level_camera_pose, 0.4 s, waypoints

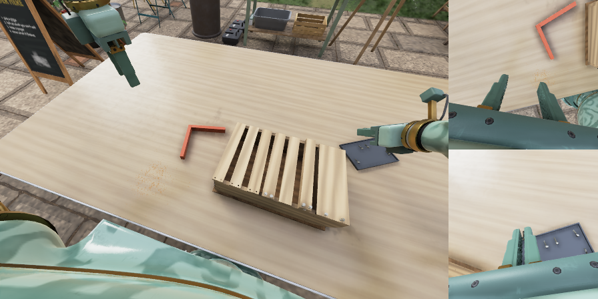R 416 376 307, -6 74 67, 99 -2 11, 6. L -215 212 337, 0 100 -1, 67 0 -74, 49. Base. Head 18 57. Camera 457, 0 84 55, 100 0 0
R604594327494574567599498511006 L446553334500600499567500426049 B500500500 E500500

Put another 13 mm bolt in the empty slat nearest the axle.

R578583329499595532599496513004 L446553334500600499567499426049
